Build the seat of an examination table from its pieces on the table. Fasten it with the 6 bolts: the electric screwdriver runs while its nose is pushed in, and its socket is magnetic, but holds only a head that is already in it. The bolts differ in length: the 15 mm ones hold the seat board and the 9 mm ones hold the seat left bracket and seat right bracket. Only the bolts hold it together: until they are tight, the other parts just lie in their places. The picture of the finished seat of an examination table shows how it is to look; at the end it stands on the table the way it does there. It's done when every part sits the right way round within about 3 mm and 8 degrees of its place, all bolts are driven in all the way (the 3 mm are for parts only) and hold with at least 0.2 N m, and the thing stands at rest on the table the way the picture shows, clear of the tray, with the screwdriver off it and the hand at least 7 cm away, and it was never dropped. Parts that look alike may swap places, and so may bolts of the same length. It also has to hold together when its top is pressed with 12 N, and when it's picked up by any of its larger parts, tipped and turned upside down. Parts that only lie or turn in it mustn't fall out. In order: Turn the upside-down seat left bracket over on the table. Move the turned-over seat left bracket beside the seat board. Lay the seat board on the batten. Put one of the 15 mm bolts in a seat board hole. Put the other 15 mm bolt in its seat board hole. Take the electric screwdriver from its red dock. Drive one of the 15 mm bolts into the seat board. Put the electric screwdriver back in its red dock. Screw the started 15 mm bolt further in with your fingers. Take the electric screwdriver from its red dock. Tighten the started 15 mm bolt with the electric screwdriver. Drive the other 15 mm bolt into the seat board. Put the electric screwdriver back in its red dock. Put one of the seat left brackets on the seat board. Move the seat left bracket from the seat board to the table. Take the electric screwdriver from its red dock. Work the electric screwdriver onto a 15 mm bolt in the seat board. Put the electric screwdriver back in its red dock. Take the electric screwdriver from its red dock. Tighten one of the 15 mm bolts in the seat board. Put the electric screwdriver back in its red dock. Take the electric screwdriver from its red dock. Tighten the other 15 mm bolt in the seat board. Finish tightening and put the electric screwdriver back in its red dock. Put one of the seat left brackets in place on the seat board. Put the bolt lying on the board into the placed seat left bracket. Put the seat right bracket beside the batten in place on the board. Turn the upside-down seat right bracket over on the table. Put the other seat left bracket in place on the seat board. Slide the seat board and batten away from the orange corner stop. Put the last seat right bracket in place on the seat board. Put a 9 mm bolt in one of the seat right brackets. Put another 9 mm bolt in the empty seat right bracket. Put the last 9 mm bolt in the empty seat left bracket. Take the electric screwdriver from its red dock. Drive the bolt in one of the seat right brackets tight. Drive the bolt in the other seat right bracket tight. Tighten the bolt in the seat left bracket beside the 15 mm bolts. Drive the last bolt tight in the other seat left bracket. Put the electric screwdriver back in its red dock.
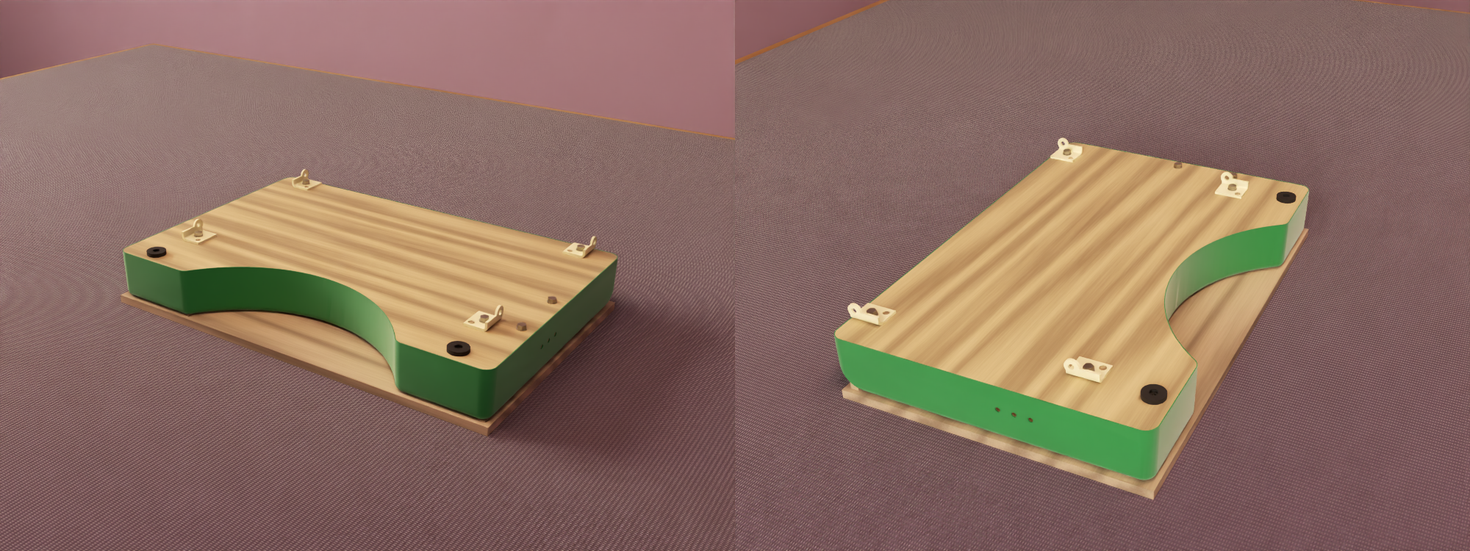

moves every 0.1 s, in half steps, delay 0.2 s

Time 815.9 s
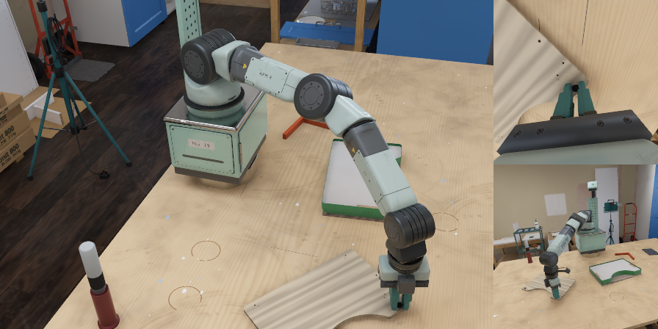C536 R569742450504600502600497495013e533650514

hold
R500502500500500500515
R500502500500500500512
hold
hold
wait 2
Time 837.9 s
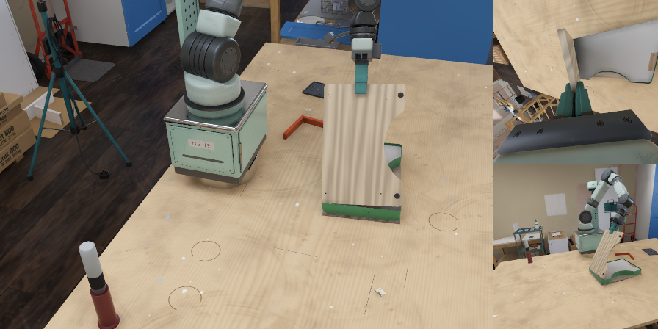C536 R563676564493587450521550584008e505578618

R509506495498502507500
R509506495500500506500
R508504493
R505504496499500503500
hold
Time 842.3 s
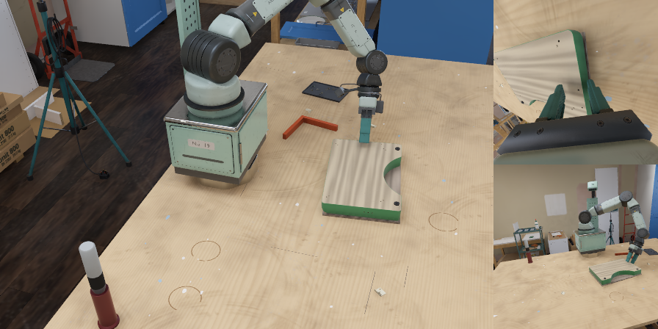C536 R575737600490588454520547586043e530623640

R499512498
R501510497
R499510498
R499506498
hold
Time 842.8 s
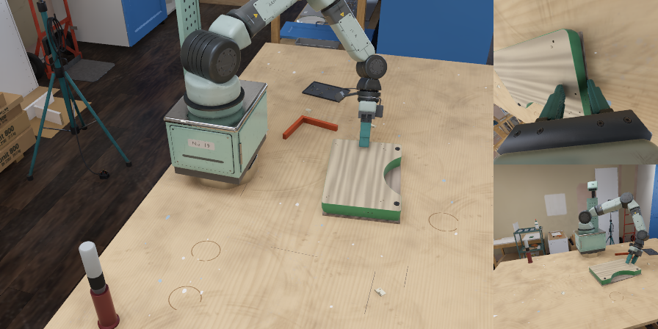C536 R575740599490588454520547586044e531625640

hold
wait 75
R500500500502500499500
R501486502509500497500
R500466511520498495503
R499446534528492496500
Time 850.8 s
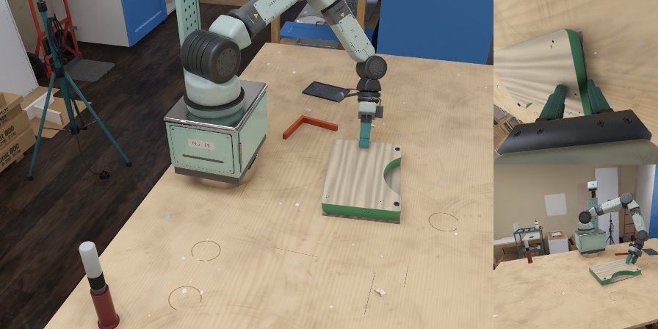C536 R575739599490589456520545587043e531624639

R495438563533484497495
R491448588527474499500
R486466605518466502488
R482480612512462504500
R483484614510464503496
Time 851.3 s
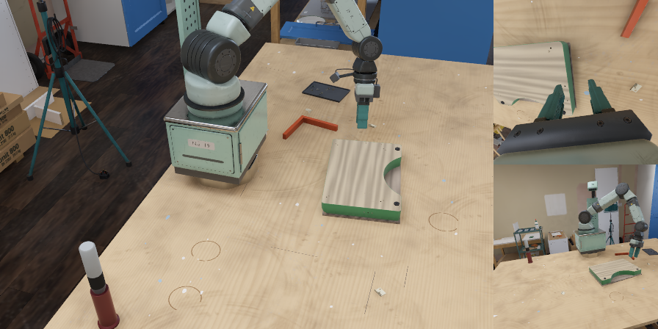C536 R573727616497597476504524597035e526605632

R483486610510464503500
R482486612510464503497
R480484613510464503500
R478482614510464503497e471500525
R480482611510464503500
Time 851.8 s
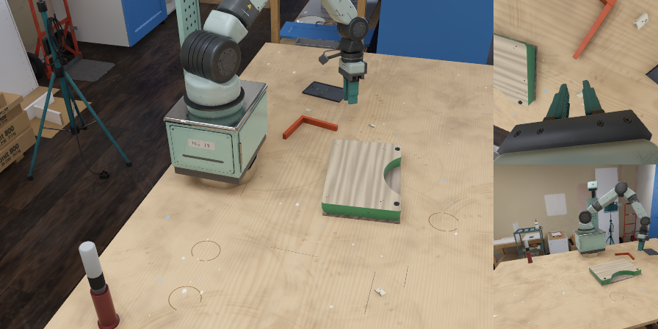C536 R569723645501599484472516595028e518602638

R482486610510462503500
R483484610510462503500
R484482605508464504500
R482482610508464506500
R480484611510464505503
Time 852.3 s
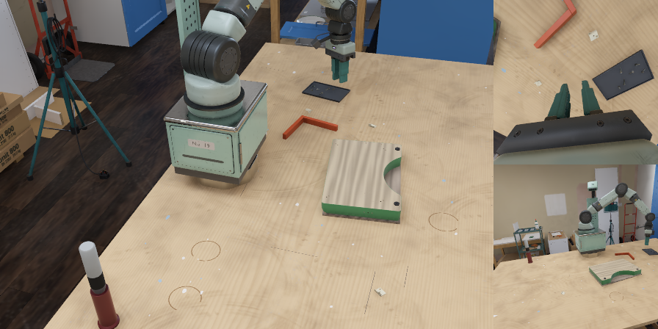C536 R564718673503600492442508581025e514605643

R483484601510466503500
R487484589507470502500
R492490567505478502496
R491494546505486502500
R495496523
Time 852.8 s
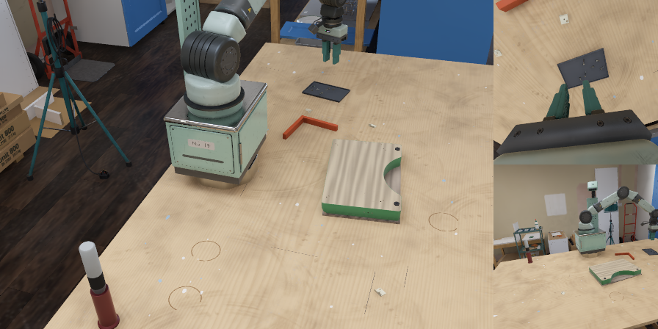C536 R560714698501600499422501562024e513611648

R497498510502498499500
hold
hold
hold
hold
hold
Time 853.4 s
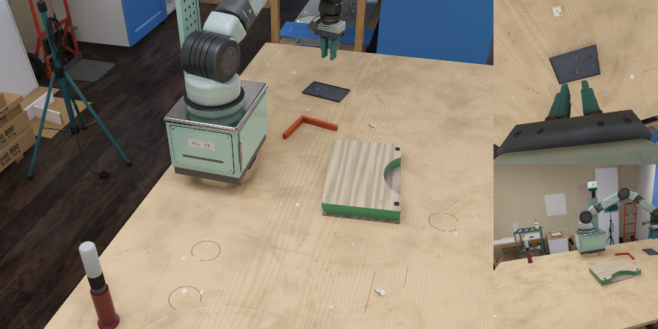C536 R559714701501600500420500560024e513612648

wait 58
R500500500500492500504
R499504498500480500500
R499506498500462500500
R499508496500444500500
R497510497500434500503
R495512498500430500500e511502494
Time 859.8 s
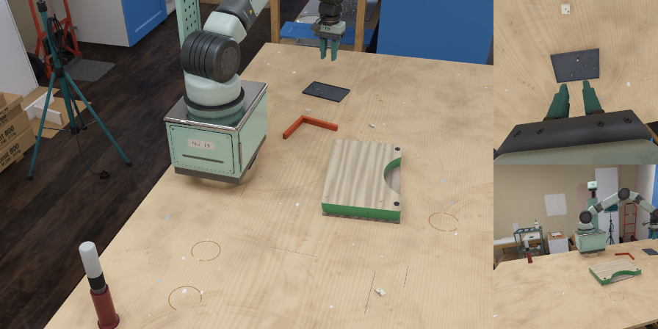C536 R559715700500600500408500539028e515612647

R495512498500428500503
R495512498500428500500
R496512495500428500500
R496514495500428500500
R497512497500428500505
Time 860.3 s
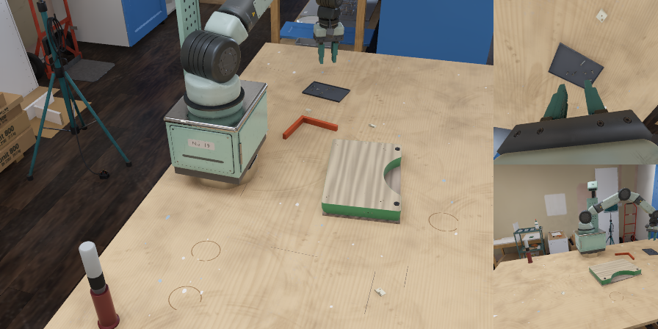C536 R558718699500600500403500476034e519613644

R497512497500428500500
R497512497500428500503
R495512498500428500500
R497512497500430500503
R497512497500428500500
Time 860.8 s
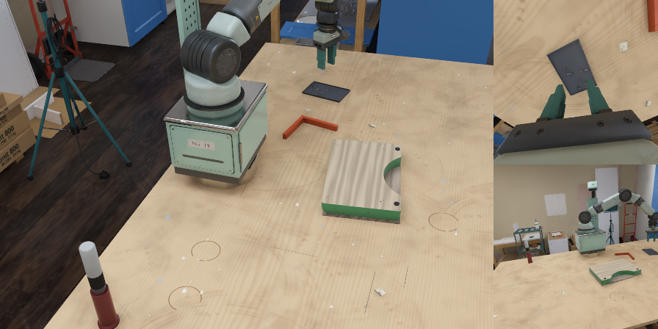C536 R557721698500600500437500422042e524614641

R497512497500428500503
R495512498500428500500
R497512497500430500500
R497512497500428500500e512508492
R497512497500428500500
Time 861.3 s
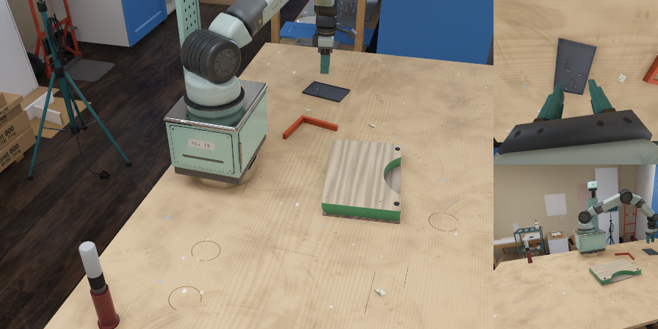C536 R556724698500600500495500400048e529617638

R495514498500428500500
R496514495500432500500
R497516497500438500500
R497520499500454500500
R499528498500474500500
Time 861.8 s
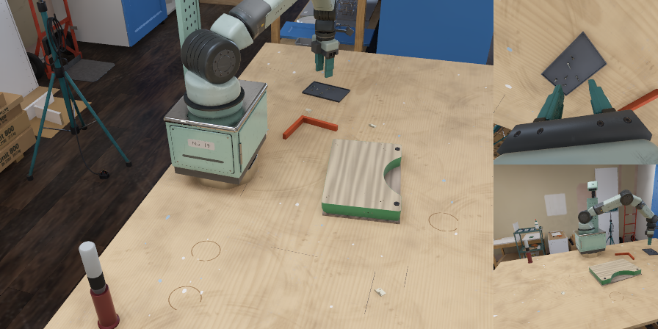C536 R555728697500600500554500416048e532620636

R499526498500488500500
hold
R500504500
hold
hold
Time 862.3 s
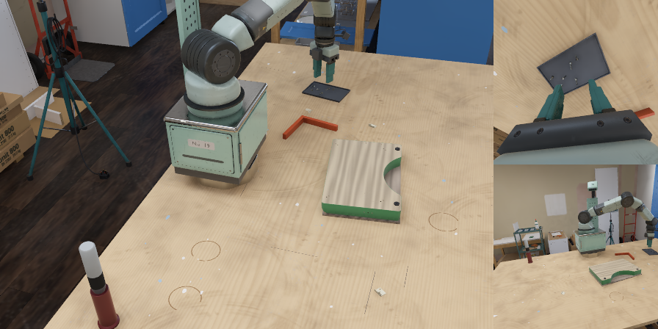C536 R555733697500600500564500423048e534623636

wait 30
R500500500500500500484
R500508500
R500524500500502500463
R500540500500504500500
R503548501
R502546499500502500500
